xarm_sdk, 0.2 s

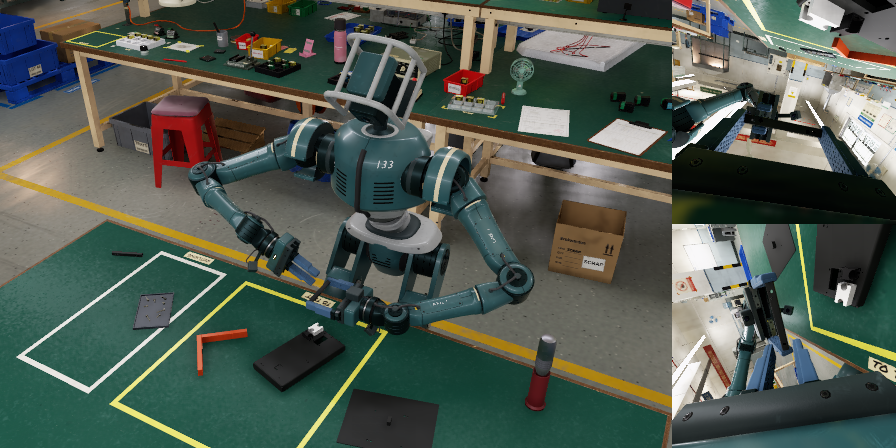R 368 -21 167, 0 91 -41, 0 -41 -91, 24. L 400 26 150, 1 -100 0, 100 1 -1, 98. Base. Camera 1548 721 1202, -74 -42 -53, -49 87 -1
right.set_servo_cartesian([368.0, -21.2, 167.1, -114.2, -0.3, 0.0])
right.set_gripper_position(189)
left.set_servo_cartesian([399.8, 25.5, 150.4, -94.7, 89.6, 175.7])
left.set_gripper_position(757)
base.move(0.0, 0.0, 0.0)

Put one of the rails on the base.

right.set_servo_cartesian([371.2, -19.5, 166.1, -114.2, -0.3, 0.0])
left.set_servo_cartesian([399.7, 25.5, 150.5, -91.3, 89.6, 179.1])
left.set_gripper_position(680)
base.move(-0.1, -0.2, 0.0)
